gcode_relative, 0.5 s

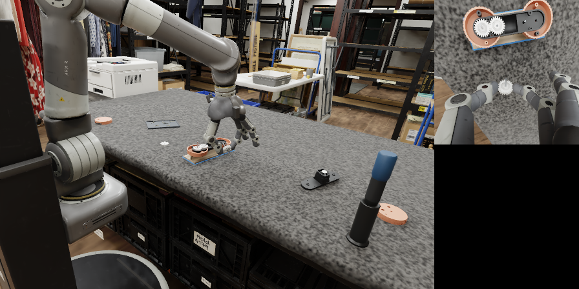R 420 -253 87, 15 -3 -99, 91 -39 15, 26, tips 0 -28 175, 30 94 176, 0 21 176, -30 95 176. Base. Camera -236 -680 427, 75 53 -40, 60 -80 7

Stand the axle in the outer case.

G91 G1 X58.6 Y62.3 Z9.6 A24.0 B-16.7 C-21.7 S10.9
